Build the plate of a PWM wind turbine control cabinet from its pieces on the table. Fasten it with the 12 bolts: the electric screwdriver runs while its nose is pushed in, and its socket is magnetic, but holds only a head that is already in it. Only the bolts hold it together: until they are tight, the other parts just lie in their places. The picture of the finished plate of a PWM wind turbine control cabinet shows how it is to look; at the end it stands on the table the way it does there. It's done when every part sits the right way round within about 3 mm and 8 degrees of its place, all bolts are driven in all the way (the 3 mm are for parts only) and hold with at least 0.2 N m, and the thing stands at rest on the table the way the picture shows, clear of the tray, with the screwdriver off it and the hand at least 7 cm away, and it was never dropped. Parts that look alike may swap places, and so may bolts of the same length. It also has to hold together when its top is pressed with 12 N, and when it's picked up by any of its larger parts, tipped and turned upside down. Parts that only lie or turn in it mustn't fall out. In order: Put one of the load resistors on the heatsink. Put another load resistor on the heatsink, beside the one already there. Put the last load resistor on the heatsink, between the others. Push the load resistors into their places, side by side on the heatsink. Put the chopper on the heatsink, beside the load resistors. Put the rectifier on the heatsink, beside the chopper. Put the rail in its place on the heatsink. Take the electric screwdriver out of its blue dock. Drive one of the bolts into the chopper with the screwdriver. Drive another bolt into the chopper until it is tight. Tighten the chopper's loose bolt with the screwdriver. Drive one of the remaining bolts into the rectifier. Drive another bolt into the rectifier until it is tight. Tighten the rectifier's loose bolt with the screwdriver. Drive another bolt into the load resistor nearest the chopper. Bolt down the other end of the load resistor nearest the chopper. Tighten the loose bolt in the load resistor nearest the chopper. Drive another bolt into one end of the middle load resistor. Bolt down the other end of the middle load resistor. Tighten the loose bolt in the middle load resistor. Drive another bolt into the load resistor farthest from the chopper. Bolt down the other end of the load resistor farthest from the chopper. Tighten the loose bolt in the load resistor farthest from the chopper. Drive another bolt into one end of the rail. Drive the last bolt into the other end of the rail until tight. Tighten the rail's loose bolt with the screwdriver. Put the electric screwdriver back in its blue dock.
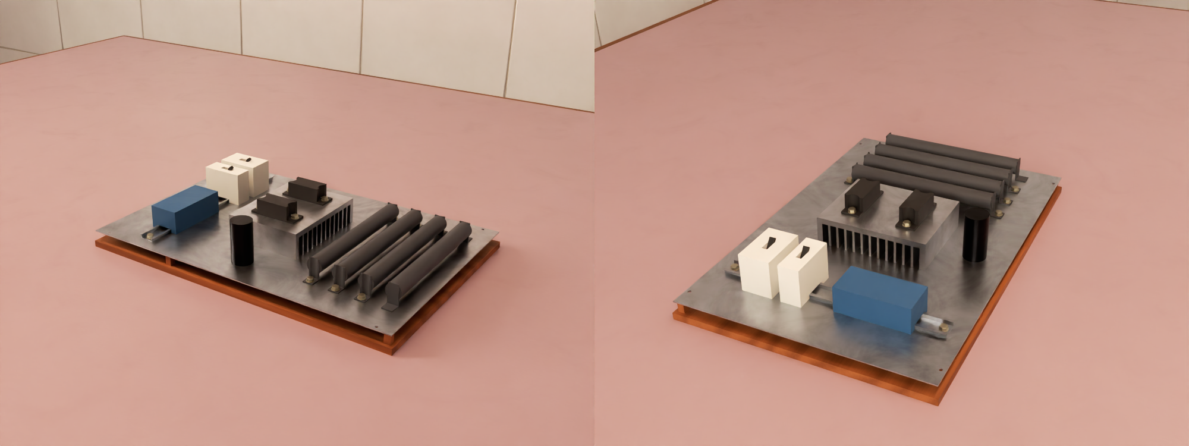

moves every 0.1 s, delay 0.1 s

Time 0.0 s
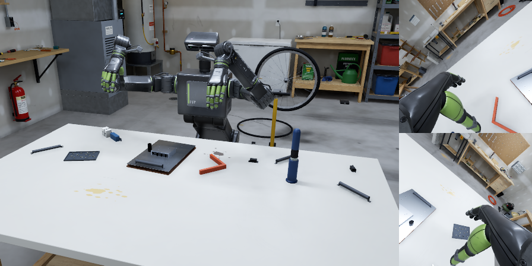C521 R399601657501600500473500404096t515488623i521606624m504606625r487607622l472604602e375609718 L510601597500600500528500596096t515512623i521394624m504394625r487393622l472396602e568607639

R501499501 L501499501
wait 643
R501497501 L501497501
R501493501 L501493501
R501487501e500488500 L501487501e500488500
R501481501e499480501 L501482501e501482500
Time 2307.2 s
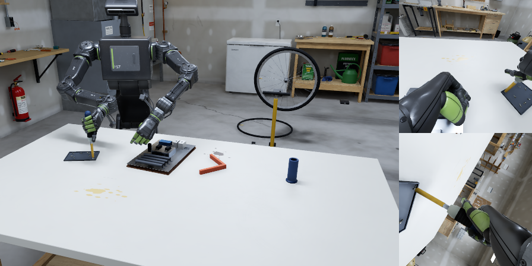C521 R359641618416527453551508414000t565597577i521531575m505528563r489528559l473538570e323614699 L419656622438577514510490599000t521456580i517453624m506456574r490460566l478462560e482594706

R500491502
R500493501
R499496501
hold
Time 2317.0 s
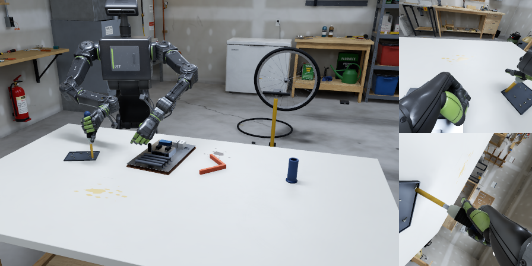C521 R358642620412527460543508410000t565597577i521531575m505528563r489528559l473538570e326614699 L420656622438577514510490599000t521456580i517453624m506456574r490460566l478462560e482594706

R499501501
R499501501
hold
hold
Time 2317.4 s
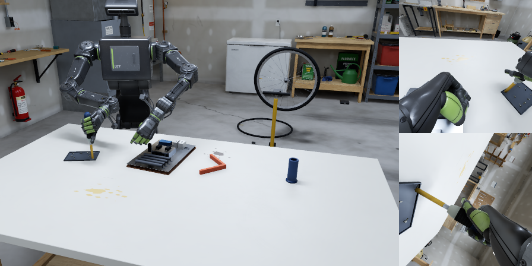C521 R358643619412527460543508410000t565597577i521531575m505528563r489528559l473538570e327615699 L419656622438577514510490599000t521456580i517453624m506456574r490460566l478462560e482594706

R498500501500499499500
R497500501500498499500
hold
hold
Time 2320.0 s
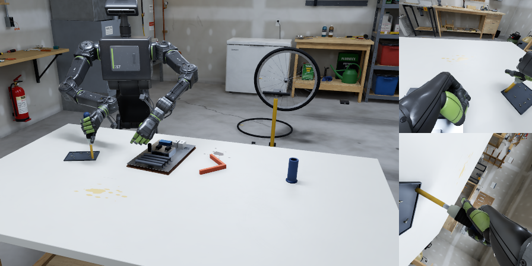C521 R357643619413528459545508411000t564597577i521531575m505528563r489528559l473538570e325615700 L420656622438577514510490599000t521456580i517453624m506456574r490460566l478462560e481594706

hold
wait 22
R501499500500497501500
R503498498500493501500
R503498498500494500500
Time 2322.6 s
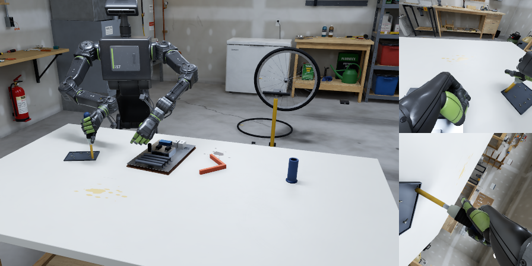C521 R358643619415528456548508412000t564597577i521531575m505528563r489528559l473538570e325615700 L420656622438577514510490599000t521456580i517453624m506456574r490460566l478462560e481594706

R501498498500497500500
R500497498
R499497499
R499497500
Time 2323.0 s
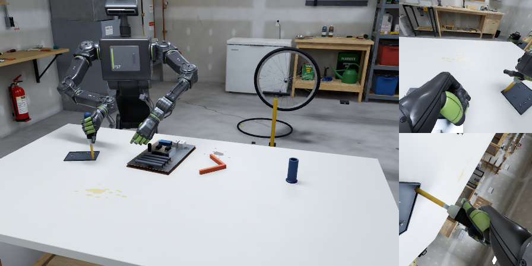C521 R359643618416528453551509415000t565597577i521531575m505528563r489528559l473538570e323615700 L419656622438577514510490599000t521456580i517453624m506456574r490460566l478462560e481594706

hold
R499496501
hold
hold
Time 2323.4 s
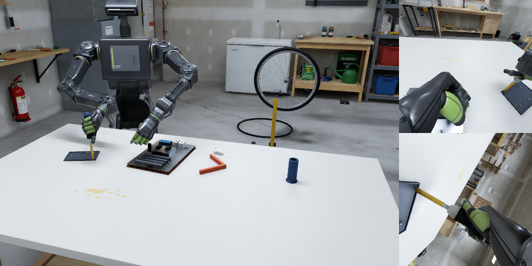C521 R359642617416528453551509415000t565597577i521531575m505528563r489528559l473538570e323614700 L419656622438577514510490599000t521456580i517453624m506456574r490460566l478462560e482594706

R499497501
R499496502
R500495502
R500493502
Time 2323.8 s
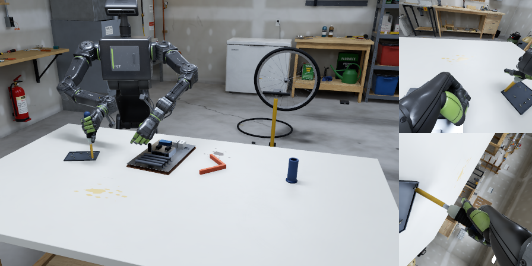C521 R359642617416528453551509415000t565597577i521531575m505528563r489528559l473538570e323614700 L420656622438577514510490599000t521456580i517453624m506456574r490460566l478462560e482594706

R500492501
R499492501
R499492502
R499493502
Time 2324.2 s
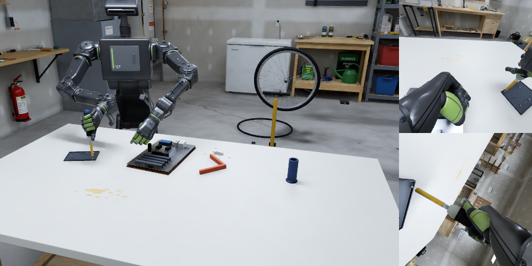C521 R359639618416528453551508415000t565597577i521531575m505528563r489528559l473538570e323613699 L420656622438577514510490599000t521456580i517453624m506456574r490460566l478462560e482594706

hold
hold
hold
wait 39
R496499502499500497500e495498500
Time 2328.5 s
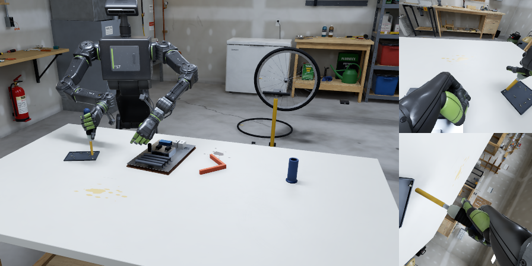C521 R359638618416528453551509415000t565597577i521531575m505528563r489528559l473538570e322613699 L419656622438577514510490599000t521456580i517453624m506456574r490460566l478462560e482594706

R490500504497500492500
R484502506496500488500
R480505507496499485500
R478507508495499483500
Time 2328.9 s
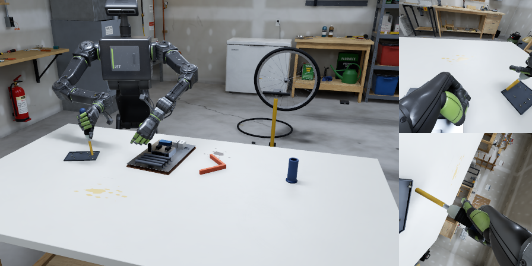C521 R354640619421536451552498415000t565597577i521531575m505528563r489528559l473538570e317614701 L420656622438577514510490599000t521456580i517453624m506456574r490460566l478462560e482594706

R478509509494500483500
R479511508494500483500
R480512507494499482500
R481514507494499482500e475505519
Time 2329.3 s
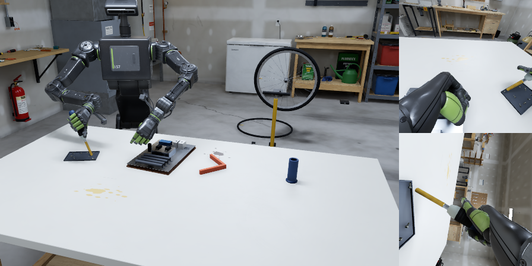C521 R345645622432551446550478416000t565597577i521531575m505528563r489528559l473538570e304618708 L419656622438577514510490599000t521456580i517453624m506456574r490460566l478462560e482594706

R482515507494499482500
R483517507494499483500
R484518506494500483500
R485519505494499482500
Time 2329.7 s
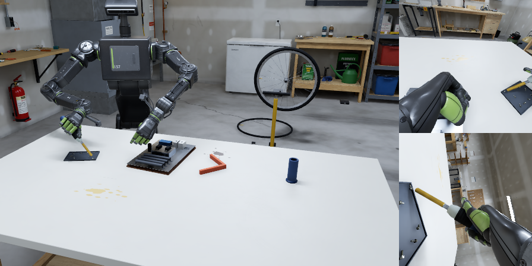C521 R338654624448561441542458420000t565597577i521531575m505528563r489528559l473538570e294621717 L419656622438577514510490599000t521456580i517453624m506456574r490460566l478462560e481594706

R486520505494499482500
R488520505494499483500
R490518505495500485500e495507513
R492515504496500487500
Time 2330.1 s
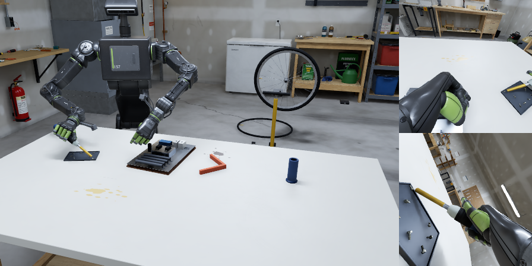C521 R334663625466567434530442424000t565597577i521531575m505528563r489528559l473538570e289625726 L419656622438577514510490599000t521456580i517453624m506456574r490460566l478462560e481594706

R494511502496499490500
R497506502497500493500
R499502502499500497500
hold
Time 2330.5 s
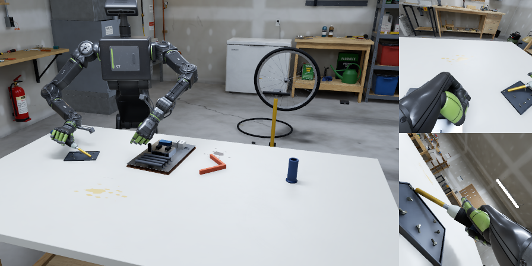C521 R332668626475568431522435427000t565597577i521531575m505528563r489528559l473538570e288627730 L419656622438577514510490599000t521456580i517453624m506456574r490460566l478462560e481594706

hold
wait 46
R502499500
R503501500500501500500
R504501500500502500500
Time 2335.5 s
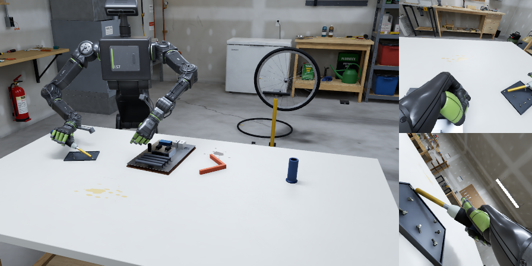C521 R332669626475568431523435428000t565597577i521531575m505528563r489528559l473538570e288627730 L419656622438577514510490599000t521456580i517453624m506456574r490460566l478462560e481594706

R504502500
R503502500
R501502500
R501501500
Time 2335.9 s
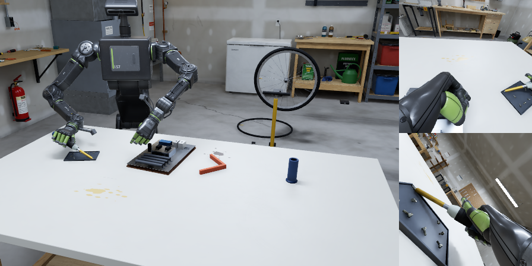C521 R333670625473568431522435427000t565597577i521531575m505528563r489528559l473538570e290629729 L419656622438577514510490599000t521456580i517453624m506456574r490460566l478462560e481594706

hold
hold
R501499500
R502499500
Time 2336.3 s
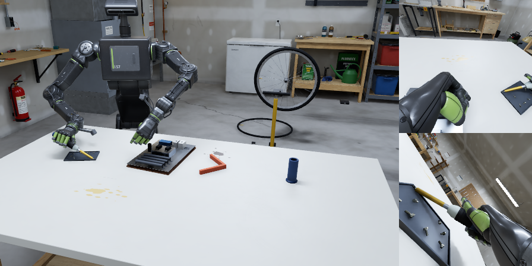C521 R334671625474568431521435427000t565597577i521531575m505528563r489528559l473538570e291629729 L419656622438577514510490599000t521456580i517453624m506456574r490460566l478462560e481594706

R502499499
hold
hold
hold
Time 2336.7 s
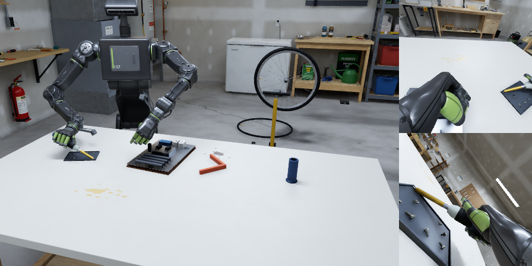C521 R334671625475568431522435427000t565597577i521531575m505528563r489528559l473538570e291629729 L419656622438577514510490599000t521456580i517453624m506456574r490460566l478462560e481594706

hold
hold
hold
hold
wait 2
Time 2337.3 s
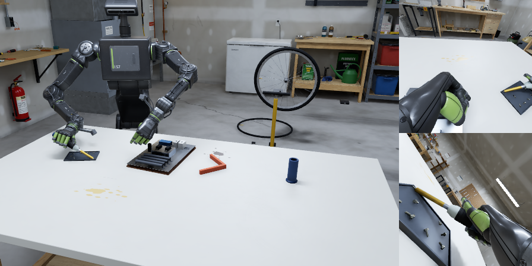C521 R334671625475568431522435427000t565597577i521531575m505528563r489528559l473538570e291629729 L419656622438577514510490599000t521456580i517453624m506456574r490460566l478462560e481594706

hold
hold
hold
hold
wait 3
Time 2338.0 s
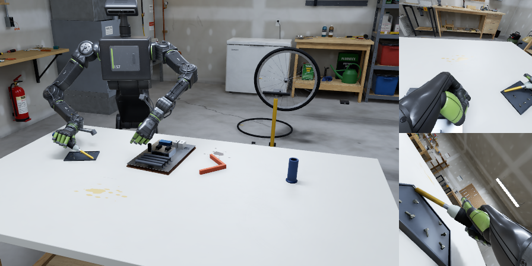C521 R334671625475568431522435427000t565597577i521531575m505528563r489528559l473538570e291629729 L419656622438577514510490599000t521456580i517453624m506456574r490460566l478462560e481594706

hold
hold
hold
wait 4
R501499501502503500500
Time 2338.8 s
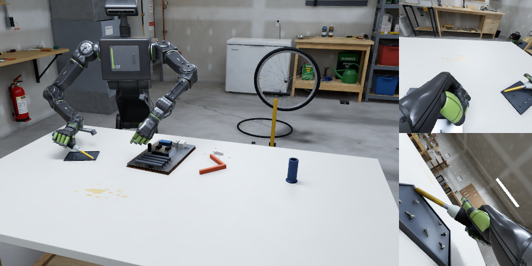C521 R334671625475568431522435427000t565597577i521531574m505528563r489528559l473538570e291629729 L419656622438577514510490599000t521456580i517453624m506456574r490460566l478462560e481594706

R501500502505504499500
R500500502507505499500
R500500502508505499500
R501500503507505499500
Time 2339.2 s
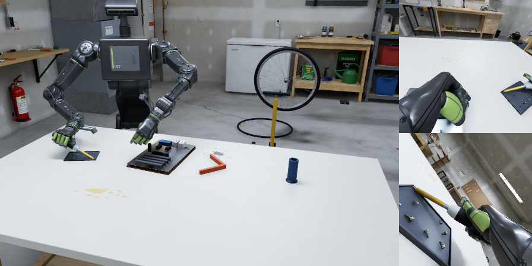C521 R334671625474574438517440422000t565597577i521531574m505528563r489528559l473538570e291629728 L419656622438577514510490599000t521456580i517453624m506456574r490460566l478462560e481594706

R501500503506505499500i501500496
R500499503505504499500
R500499503504503499500
R500499503504503500500
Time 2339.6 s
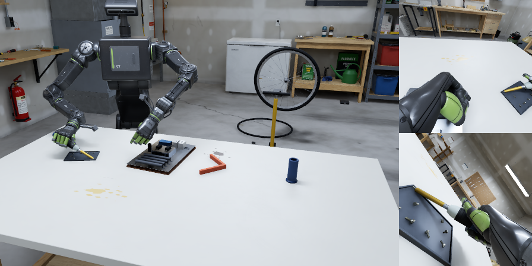C521 R334672627473579445512447416000t565597577i521531575m505528563r489528559l473538570e291628727 L419656622438577514510490599000t521456580i517453624m506456574r490460566l478462560e481594706

R501498503504503500500
R500499501
R500500499502501500500
R500499500503502499500
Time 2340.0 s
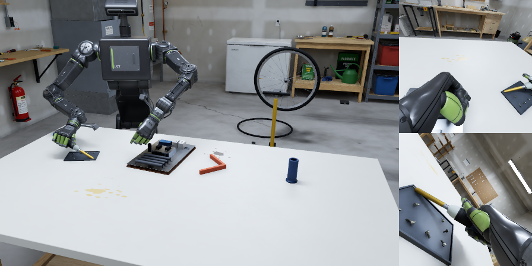C521 R334672628473582450509450414000t565597577i521531574m505528563r489528559l473538570e292628726 L419656622438577514510490599000t521456580i517453624m506456574r490460566l478462560e481594706

R501499501505504499500
R501499502506505499500
R501500503507505499500e504496492
R501500503508505498500
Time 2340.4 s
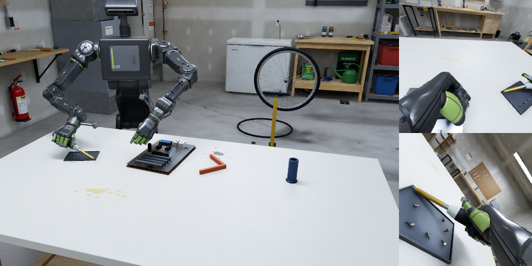C521 R334673628473586457504457410000t565597577i521531574m505528563r489528559l473538570e292627725 L419656622438577514510490599000t521456580i517453624m506456574r490460566l478462560e481594706

R501500503508505498500
hold
R500498501502502501500
hold
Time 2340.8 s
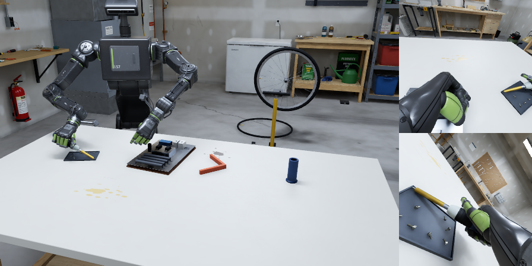C521 R335673630474590466500464407000t565597577i521531574m505528563r489528559l473538570e293626723 L419656622438577514510490599000t521456580i517453624m506456574r490460566l478462560e481594706

hold
hold
hold
hold
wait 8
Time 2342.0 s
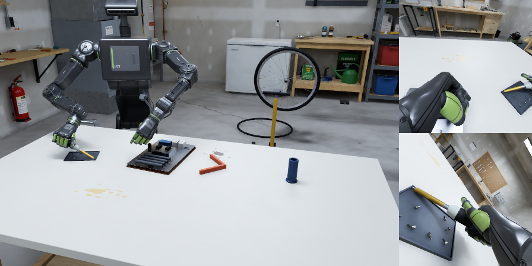C521 R335673630473590466499465406000t565597577i521531574m505528563r489528559l473538570e293626722 L419656622438577514510490599000t521456580i517453624m506456574r490460566l478462560e481594706

hold
hold
hold
hold
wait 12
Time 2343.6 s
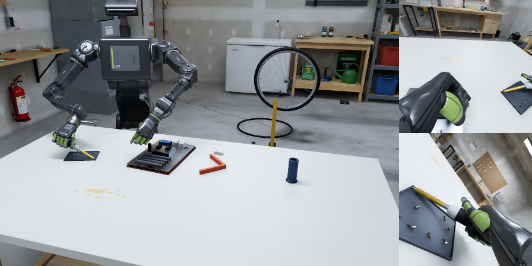C521 R335673630473590466499465406000t565597577i521531574m505528563r489528559l473538570e293626722 L419656622438577514510490599000t521456580i517453624m506456574r490460566l478462560e481594706

hold
R500499501
R500497502
R500496503
R499495503
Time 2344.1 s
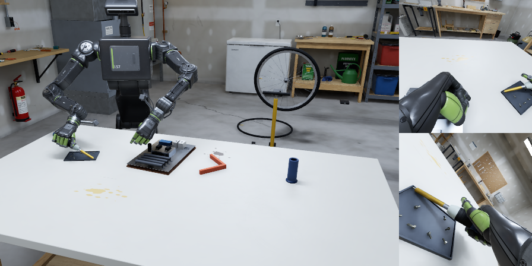C521 R334673630473590466499465406000t565597577i521531574m505528563r489528559l473538570e293626723 L419656622438577514510490599000t521456580i517453624m506456574r490460566l478462560e481594706

R498494503
R495491503
R494489504
R496492503
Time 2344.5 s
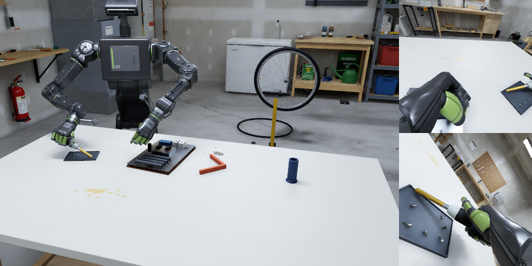C521 R333671631472590467499465406000t565597577i521531575m505528563r489528559l473538570e292625723 L419656622438577514510490599000t521456580i517453624m506456574r490460566l478462560e481594706

hold
hold
hold
R500497501
R500497501
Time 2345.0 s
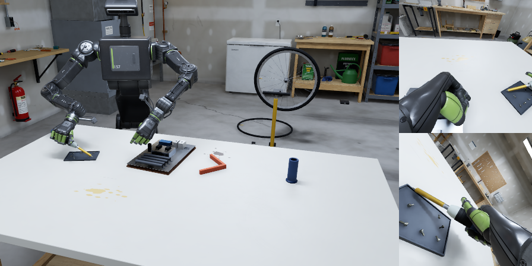C521 R332670631472590467499465406000t565597577i521531575m505528563r489528559l473538570e291625723 L419656622438577514510490599000t521456580i517453624m506456574r490460566l478462560e481594706

hold
hold
hold
hold
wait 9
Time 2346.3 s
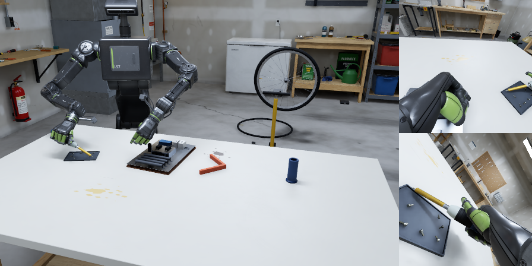C521 R332670631472590467499465406000t565597577i521531575m505528563r489528559l473538570e291625723 L419656622438577514510490599000t521456580i517453624m506456574r490460566l478462560e481594706

hold
hold
hold
hold
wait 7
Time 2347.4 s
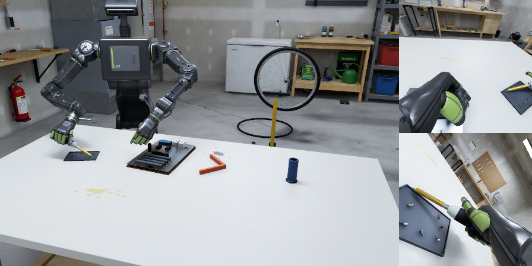C521 R332670631472590467499465406000t565597577i521531575m505528563r489528559l473538570e291625723 L419656622438577514510490599000t521456580i517453624m506456574r490460566l478462560e481594706

hold
hold
hold
hold
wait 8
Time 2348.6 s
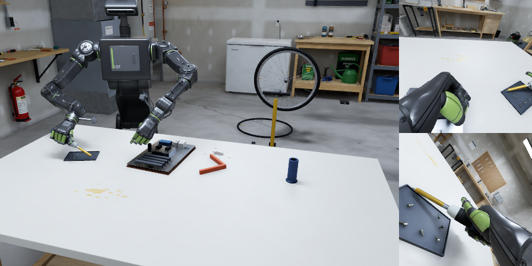C521 R332670631472590467499465406000t565597577i521531575m505528563r489528559l473538570e291625723 L419656622438577514510490599000t521456580i517453624m506456574r490460566l478462560e481594706

hold
hold
hold
hold
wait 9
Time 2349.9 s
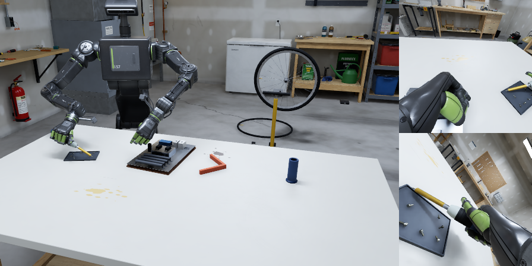C521 R332670631472590467499465406000t565597577i521531575m505528563r489528559l473538570e291625723 L419656622438577514510490599000t521456580i517453624m506456574r490460566l478462560e481594706

hold
hold
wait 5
R500496501
R498488501500499502500
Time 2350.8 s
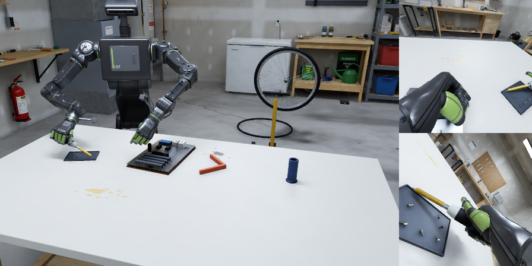C521 R332670631472590467499465406000t565597577i521531575m505528563r489528559l473538570e291625723 L419656622438577514510490599000t521456580i517453624m506456574r490460566l478462560e481594706

R495479500500497505500
R493473500500495509500
R491471500500494512500
R490471500500493514500
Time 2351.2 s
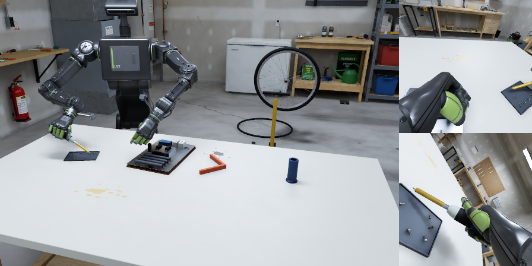C521 R329661631465587465508465407000t565597577i521531575m505528563r489528559l473538570e288622723 L419656622438577514510490599000t521456580i517453624m506456574r490460566l478462560e481594706

R489473500500493515500e490483494
R490474500500493515500
R491475500501493514500
R493476500501493515500
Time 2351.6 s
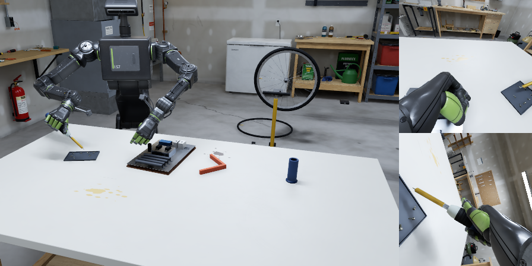C521 R324649630450577460525469409000t565597577i521531574m505528563r489528559l473538570e283615721 L419656622438577514510490599000t521456580i517453624m506456574r490460566l478462560e481594706

R495477499500493515500
R496478500500493515500
R497479500500492514500
R499480501500492514500
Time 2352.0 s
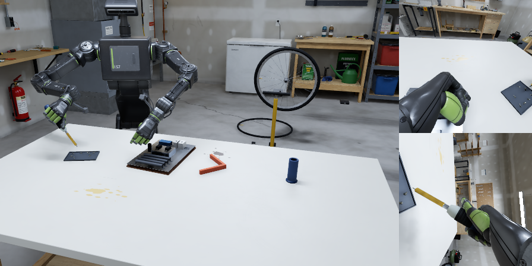C521 R321640629438564454542477412000t565597577i521531574m505528563r489528559l473538570e281610720 L419656622438577514510490599000t521456580i517453624m506456574r490460566l478462560e482594706

R499480502500493515500
R500480502500493515500
R500481502500493515500e495487497
R500483504500492515500
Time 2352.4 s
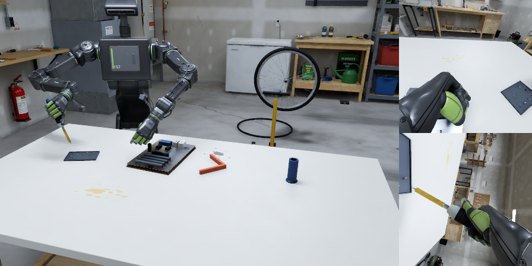C521 R320631629431549446555488418000t565597577i521531574m505528563r489528559l473538570e279605719 L419656622438577514510490599000t521456580i517453624m506456574r490460566l478462560e482594706

R501485505501493514500
R502487505501493513500
R502489504500494512500
R502491504500495509500
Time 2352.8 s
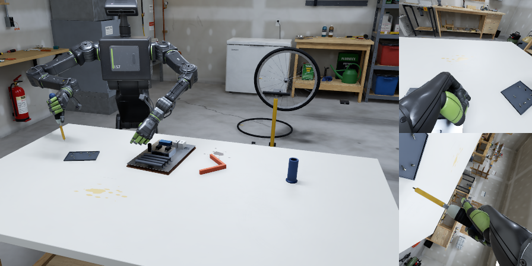C521 R320625630428533439565501424000t565597577i521531574m505528563r489528559l473538570e276601719 L419656622438577514510490599000t521456580i517453624m506456574r490460566l478462560e482594706

R502493503500496507500
R501495502500498504500
hold
R500498502
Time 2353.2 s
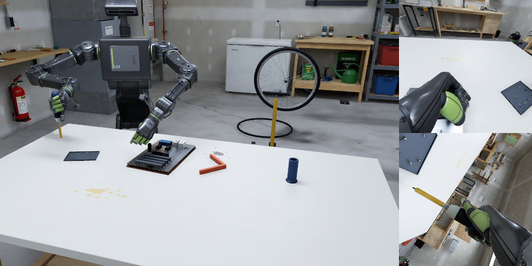C521 R320623630429526435568507427000t565597577i521531574m505528563r489528559l473538570e275599719 L419656622438577514510490599000t521456580i517453624m506456574r490460566l478462560e482594706

hold
hold
hold
hold
hold
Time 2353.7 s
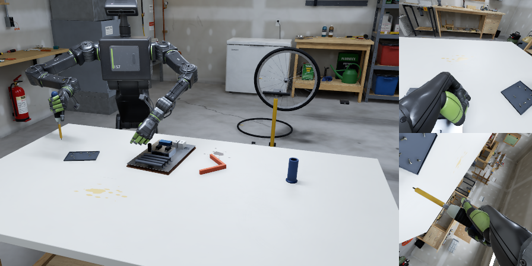C521 R320623631429527435568507427000t565597577i521531574m505528563r489528559l473538570e275599720 L419656622438577514510490599000t521456580i517453624m506456574r490460566l478462560e482594706

hold
B502506507
B505517520
B508531536
B511544550
